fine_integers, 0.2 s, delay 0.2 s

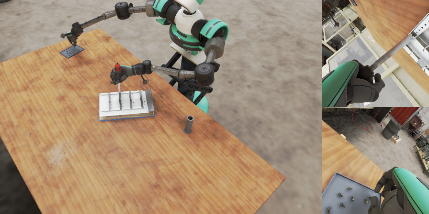R 588 -615 39, -3 -9 -100, 2 -100 9, 1, tips 17 35 106, 18 59 108, 6 43 74, -10 40 66, -21 39 60. L 665 11 168, 98 16 -10, -14 98 15, 0, tips 35 -63 103, 20 -37 68, 5 -36 69, -9 -32 64, -22 -30 62. Base. Camera 1183 938 1115, -48 -48 -74, -75 66 6
58770,-61497,3931,30517,247,-521,141,1744,3491,10646,1816,5915,10801,649,4349,7419,-1011,4012,6628,-2134,3867,5987,66517,1150,16759,-37,16803,2336,0,3538,-6331,10315,1992,-3708,6813,533,-3554,6852,-906,-3173,6411,-2162,-3026,6188,0,0,0

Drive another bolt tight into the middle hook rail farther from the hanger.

58752,-61492,3948,30520,248,-518,136,1756,3486,10688,1805,5861,10826,645,4352,7432,-1014,4020,6550,-2117,3860,5984,66591,1271,16320,-42,16848,2328,0,3472,-6531,10210,2080,-4606,5623,452,-4503,5713,-1024,-4174,5422,-2101,-3914,4685,-1,-2,-3
